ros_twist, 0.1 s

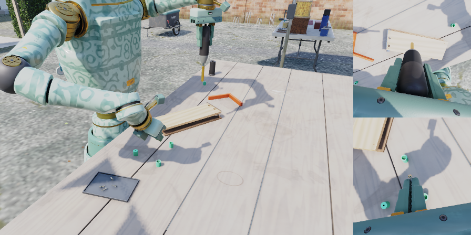R 440 -259 104, 8 60 -79, 98 -18 -3, 2. L 477 45 362, 0 0 -100, -58 -81 0, 36. Base. Camera 813 -886 577, -38 79 -48, 90 44 0

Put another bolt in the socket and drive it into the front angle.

right_twist: {linear: {x: 0.038, y: 0.224, z: 0.047}, angular: {x: 0.80, y: -0.17, z: 0.05}}
right_gripper: {position: 0.004}
left_twist: {linear: {x: 0.000, y: 0.000, z: 0.000}, angular: {x: 0.00, y: 0.00, z: 0.00}}
left_gripper: {position: 0.026}
cmd_vel: {linear: {x: 0.000, y: 0.000}, angular: {z: 0.00}}
